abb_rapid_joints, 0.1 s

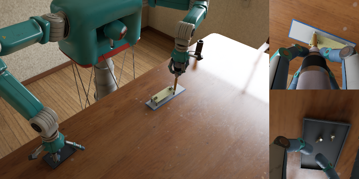R joints 88 92 -123 103 -81 46 52, 367 -518 26, 0 0 -100, -85 53 0, 10, tips 0 -12 111, 96 0 109, 0 12 111, -96 0 108. L joints 87 40 -74 97 -88 89 46, 455 106 159, -1 1 -100, 89 -46 -2, 26, tips 0 21 121, 20 0 122, 0 -19 122, -19 0 122. Torso joints 397. Base. Camera 917 -643 816, -52 52 -67, 70 71 1
T_ROB_R: MoveAbsJ [87.9,92.1,-123.0,103.1,-81.0,46.4,51.7], vmax, fine, tool0;
T_ROB_R: g_MoveTo 9.7;
T_ROB_R: Set_thumb [0.0,-11.6,111.2];
T_ROB_R: Set_index [96.1,0.0,108.6];
T_ROB_R: Set_middle [0.0,11.5,111.0];
T_ROB_R: Set_ring [-95.9,0.0,108.3];
T_ROB_L: MoveAbsJ [87.2,40.4,-73.7,96.6,-87.6,89.1,46.0], vmax, fine, tool0;
T_ROB_L: g_MoveTo 26.4;
T_ROB_L: Set_thumb [0.0,20.7,121.3];
T_ROB_L: Set_index [20.0,0.0,122.1];
T_ROB_L: Set_middle [0.0,-19.1,122.2];
T_ROB_L: Set_ring [-19.5,0.0,122.3];
Set_torso [396.5];
Set_base [0.0,0.0,0.0];

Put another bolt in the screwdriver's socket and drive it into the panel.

T_ROB_R: MoveAbsJ [87.9,92.1,-123.0,103.1,-80.9,46.4,51.7], vmax, fine, tool0;
T_ROB_R: Set_thumb [0.0,-11.3,111.1];
T_ROB_R: Set_index [95.2,0.0,108.6];
T_ROB_R: Set_middle [0.0,11.6,111.0];
T_ROB_R: Set_ring [-96.0,0.0,108.2];
T_ROB_L: MoveAbsJ [87.3,39.8,-73.8,96.0,-87.5,89.2,45.9], vmax, fine, tool0;
T_ROB_L: g_MoveTo 11.5;
T_ROB_L: Set_thumb [0.0,-4.4,105.3];
T_ROB_L: Set_index [-22.0,6.0,82.2];
T_ROB_L: Set_middle [0.0,17.5,90.4];
T_ROB_L: Set_ring [22.5,8.0,84.4];
